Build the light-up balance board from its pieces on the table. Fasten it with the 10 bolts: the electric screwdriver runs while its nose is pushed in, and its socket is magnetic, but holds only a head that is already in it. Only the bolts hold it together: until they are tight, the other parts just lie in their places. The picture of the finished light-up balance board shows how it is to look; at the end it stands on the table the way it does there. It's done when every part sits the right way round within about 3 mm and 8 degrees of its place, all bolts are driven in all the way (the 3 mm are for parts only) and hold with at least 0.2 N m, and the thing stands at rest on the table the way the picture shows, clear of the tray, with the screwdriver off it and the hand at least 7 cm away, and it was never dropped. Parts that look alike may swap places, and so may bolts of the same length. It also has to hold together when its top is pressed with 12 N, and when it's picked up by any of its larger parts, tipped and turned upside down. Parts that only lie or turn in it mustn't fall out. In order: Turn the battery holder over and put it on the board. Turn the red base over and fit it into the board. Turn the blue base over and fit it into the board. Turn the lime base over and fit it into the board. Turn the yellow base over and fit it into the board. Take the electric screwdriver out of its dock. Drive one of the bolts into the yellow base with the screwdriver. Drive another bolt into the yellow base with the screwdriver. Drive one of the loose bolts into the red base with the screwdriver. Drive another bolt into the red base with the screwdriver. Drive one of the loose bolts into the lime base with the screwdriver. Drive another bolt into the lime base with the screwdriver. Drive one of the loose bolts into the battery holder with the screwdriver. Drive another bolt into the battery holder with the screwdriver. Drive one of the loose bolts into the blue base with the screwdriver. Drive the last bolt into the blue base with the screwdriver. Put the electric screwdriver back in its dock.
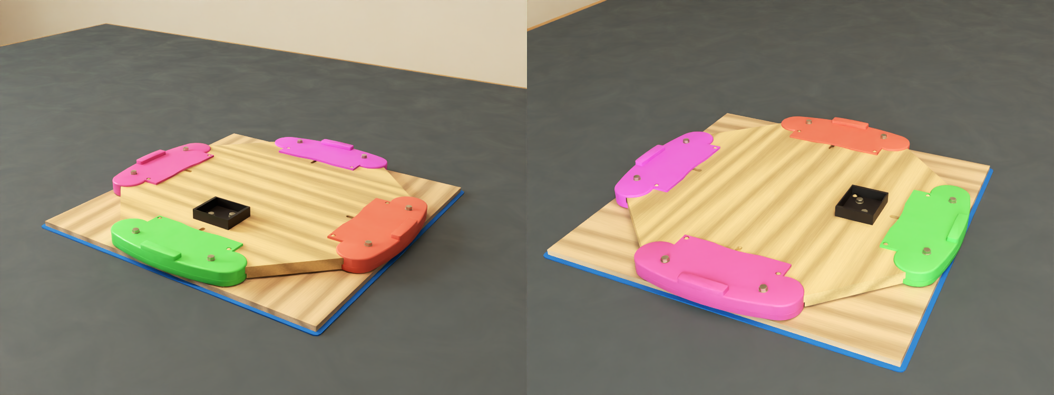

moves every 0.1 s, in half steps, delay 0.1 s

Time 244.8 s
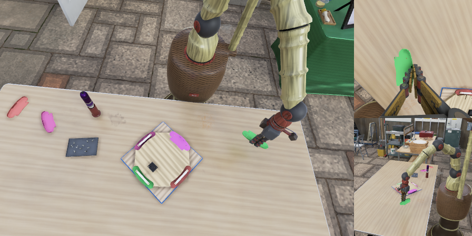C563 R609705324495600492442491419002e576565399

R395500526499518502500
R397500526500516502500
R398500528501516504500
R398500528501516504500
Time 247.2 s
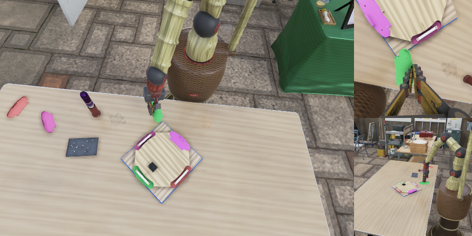C563 R479714370489599497403489476002e520559419

R409510556501516504500
R408510554501518504500
R411510555500518502500
R414510559500516502500
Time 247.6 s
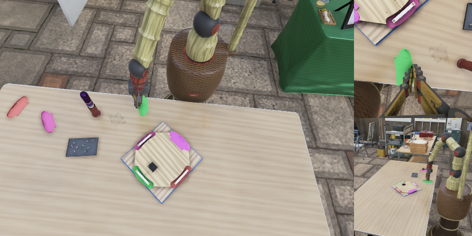C563 R460717382488599498401488489002e510562421

R416510560501518504500
R419510557501518504500
R428516551502516501500
R442524539502512501500
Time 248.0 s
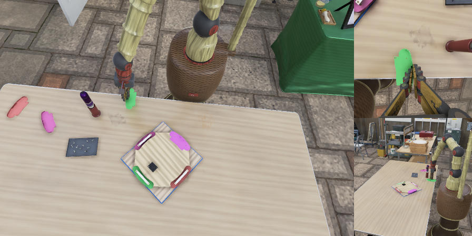C563 R444720392488599499401488500002e502564424

R457530527501508504500
R477532516501506504500
R491528506500502502500
R496520501
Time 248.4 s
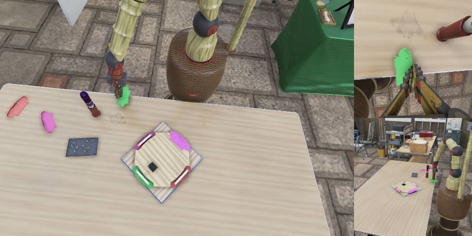C563 R435727399488599501401488507002e494570425

R498512500
hold
hold
hold
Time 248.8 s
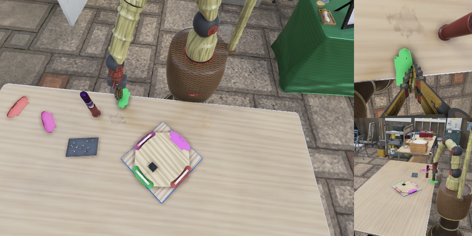C563 R434730399487599501401487507002e492572424

hold
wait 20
R502498501
R502502501498500499500
R502508501497500497500
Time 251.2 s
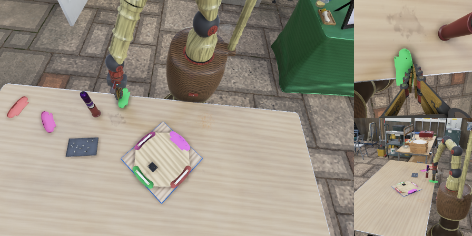C563 R434730399487599501401487507002e492572424

R502508501
R503506503500500498514
R502502501500500500508
R500498502
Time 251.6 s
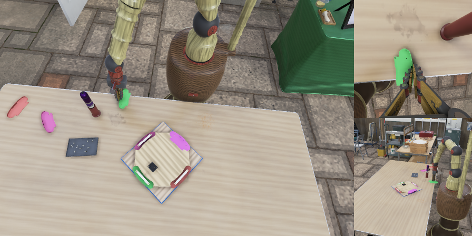C563 R434733399489599500401489507002e490574424

hold
hold
hold
hold
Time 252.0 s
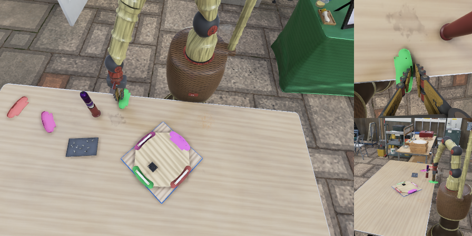C563 R434732399489599500401489507014e490574424

hold
hold
hold
hold
R502498501
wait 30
R502492501
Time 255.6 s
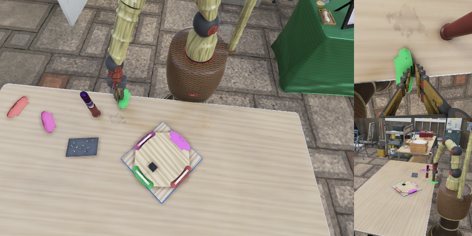C563 R434733399489599500401489507014e490574424

R502484501
R502474501500502498500
R505466503501504496510
R506466509501510489500
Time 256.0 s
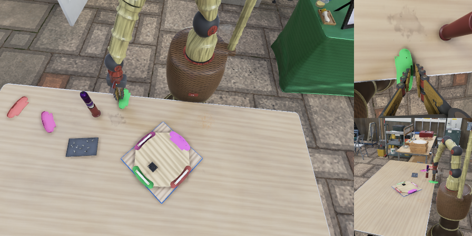C563 R434730399489599500401489508014e491572424

R510468514502514483500
R509474518502518477500
R509482518501520473500
R511490518501522469500
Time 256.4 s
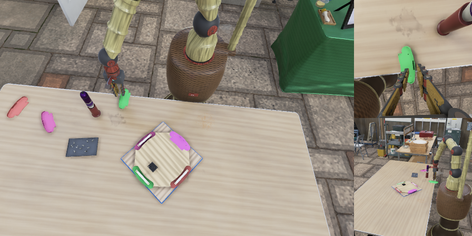C563 R436724401501600502401500517024e491569426

R511494520501524469500
R511494520499524469500
R509492520495522470500
R511494520492522469500
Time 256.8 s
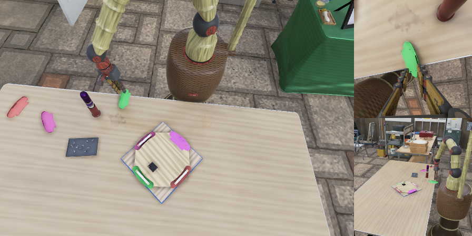C563 R437723405523597499408522533024e483573429

R509494518490524469500
R511496518489524472500
R511496518487522474500
R511496518485522475500
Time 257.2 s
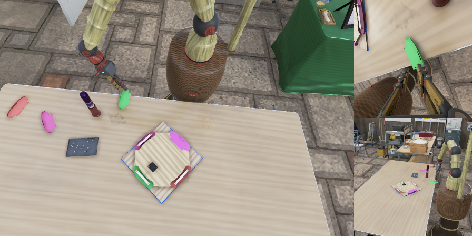C563 R439722409544589486424545546024e472579436

R509498518484522475500
R509500518484524475500
R509500518482524478500
R510500516481524480500
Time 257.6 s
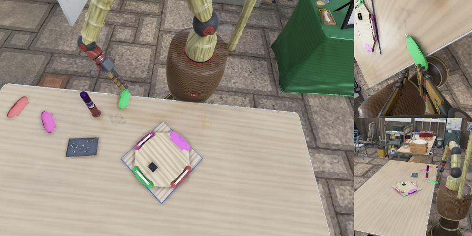C563 R441722412554579470439561551024e467584442

R508500517479524481500
R509502518477524483500
R509502518477526483500
R508502517478526485500
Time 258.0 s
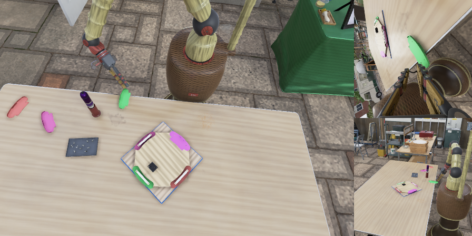C563 R442723415557565449458576549024e462591452

R508504517476526487500
R506506517477526489500
R506506515477528489500
R506506515475528492500
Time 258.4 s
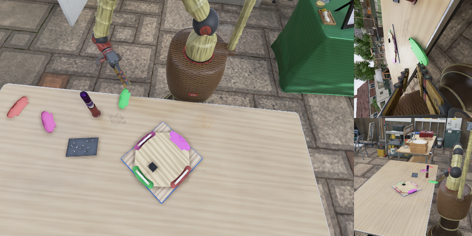C563 R443724419551549429475587542024e459599463

R506508517476528494500
R506506517476528496500
R506506517476530496500
R508508515477530498500
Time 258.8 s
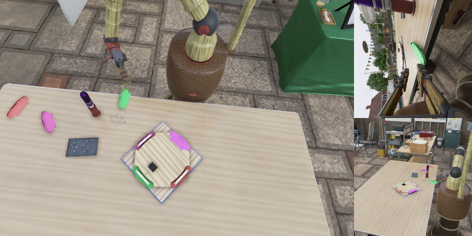C563 R443726423534530411488595528024e458609476

R506510515477530499500
R506510515478530501500
R506512515480530501500
R505514513480530501500
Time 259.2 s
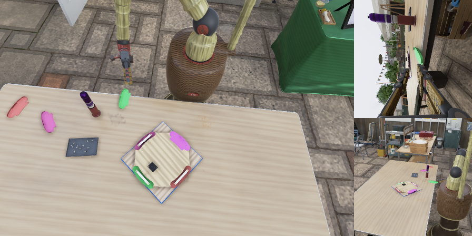C563 R444729426514514402493599514024e460618486

R505516511482528502500
R503522505484524504500
R503526495488518503500
R502528485494510501500
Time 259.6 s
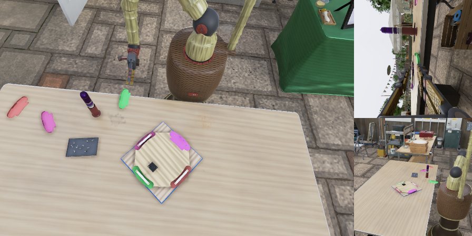C563 R445733428495502400493600502024e462630492

R501524479498506500500
R501514479
R502506483
hold
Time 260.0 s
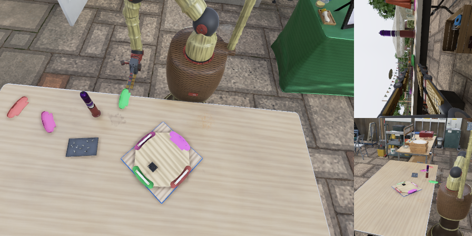C563 R445738425491500400492600500024e461634490

R501498496
hold
hold
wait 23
R503498495
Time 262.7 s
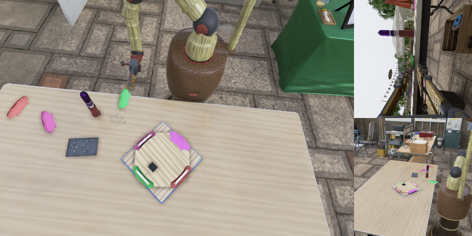C563 R445738424491500400492600501024e460634489

R501498489
R501498479
R501498469
R499498461
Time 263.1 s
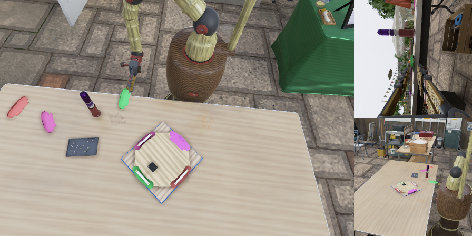C563 R445738421491500400492600501024e460634487

R498498459500498500500
R500498467
R501498479
R501496489
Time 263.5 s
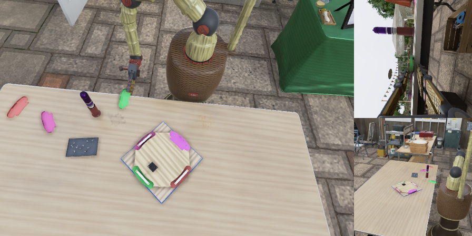C563 R444738413492500400493600501024e457634481

hold
hold
R502498500500500500476
hold
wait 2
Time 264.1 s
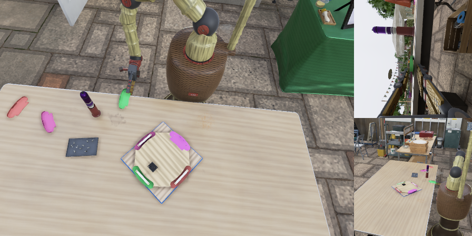C563 R444738412492500400493600501024e457634479

hold
hold
hold
hold
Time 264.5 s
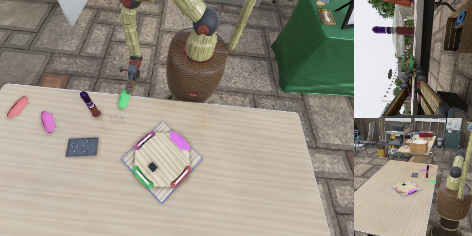C563 R444738412492500400493600501002e457634479

hold
hold
hold
hold
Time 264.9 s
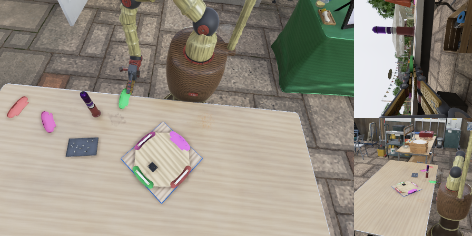C563 R444738412492500400493600501002e457634479

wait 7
R500492502
R500484502
R502474500500500508500
R502470500500500516500
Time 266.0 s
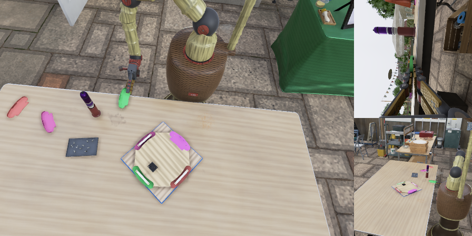C563 R444737413492500400492600501002e457633480

R502470500500500525500
R502476501502500534500e516484496
R502484501504500549500
R502492500503500563500
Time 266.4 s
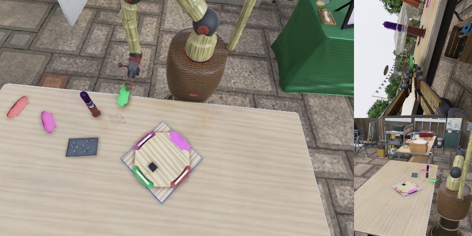C563 R444731413491500400466594503002e460627479

R500496500505500579500
R500500500507500593500
R500498500508500599500
R502496500509500601500
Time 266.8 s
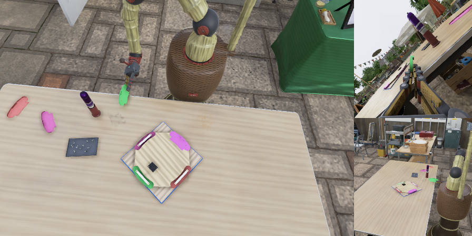C563 R444731413492500400422562506002e462628478

R502496500509500601500
R502498500507500601500
R502498501506498599500
R502498501508500599500e525506494
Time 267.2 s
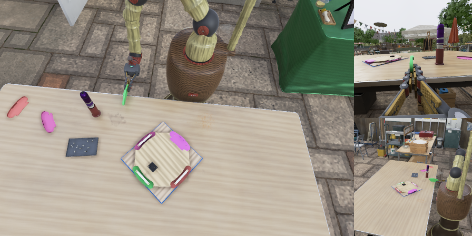C563 R444731412492499400401493508002e466628477

R500496500509500601500
R502496500509500601500
R500496500506500591500
R502500500504500575500
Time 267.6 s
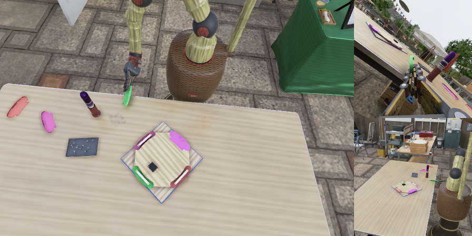C563 R445731413492500400431428505002e471629476

R502502500502500559500
R500506500501502545500
R502514500501502537500
R502518500500502535500
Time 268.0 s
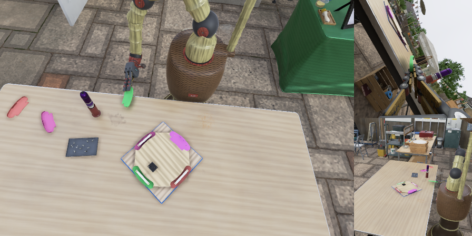C563 R445733412491498400465406504002e473631475

R501518498499502531500
R501516498500502525500
R501510498501500514500
R502502500501500506500
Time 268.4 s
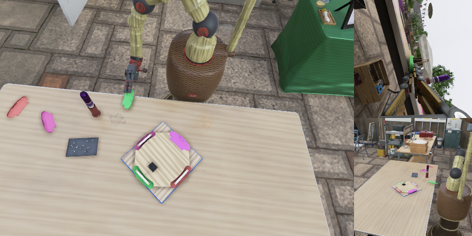C563 R444737412491497400485401505002e473637475

hold
hold
hold
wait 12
R502502500
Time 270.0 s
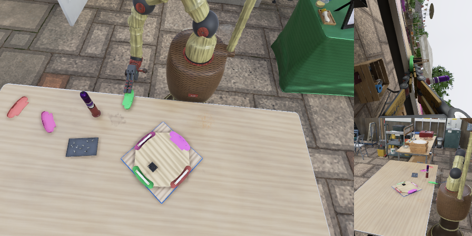C563 R445737412491497400487401504002e473637475

R502506501498498500500
R502504501
R502502500500500500518
hold
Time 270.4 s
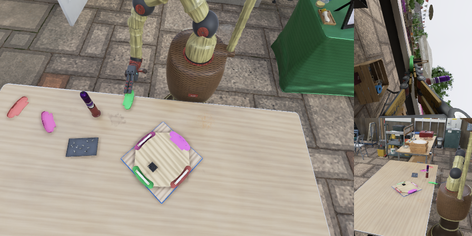C563 R444739412492496400487401505002e473639475

hold
hold
hold
hold
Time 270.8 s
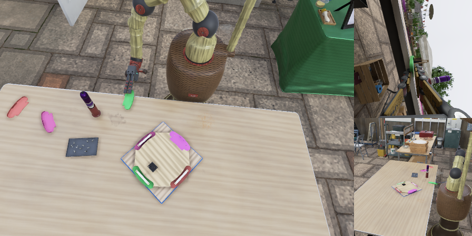C563 R445739412492497400487401505015e473639475

hold
hold
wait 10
R501498506
R503498514
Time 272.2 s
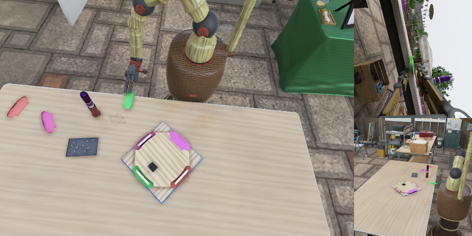C563 R445739412492497400486401504024e473639475

R503498530
R505496544
R504490550
R506482550500498500503
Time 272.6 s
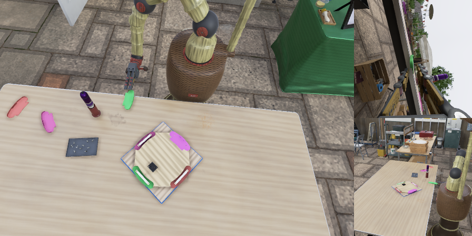C563 R445739419491497400486401504024e474640479

R507474535502494501500
R507470519506490500500
R507468502511484501500
R506470490514478505503
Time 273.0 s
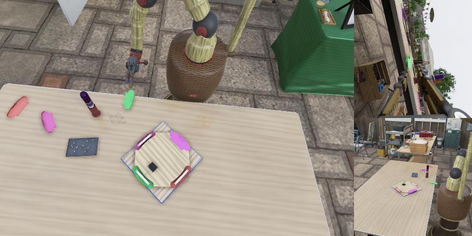C563 R446734426496500400486401501025e475635484

R506474484518472506495
R504480483520470505500
R504484483520470507500
R504486483519470510505
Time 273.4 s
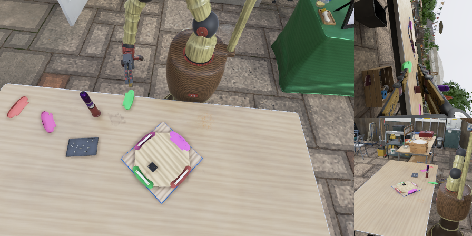C563 R447729422518515403493402484022e474623477

R506484482519470510500
R506486484521470509500
R506486484521472511500
R504486484520472514500
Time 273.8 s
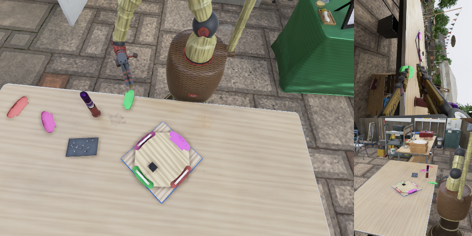C563 R448727419534529410503404471022e473616471

R506486484520472514500
R504488484520472514500
R504490484518472514500
R502490485518474516500
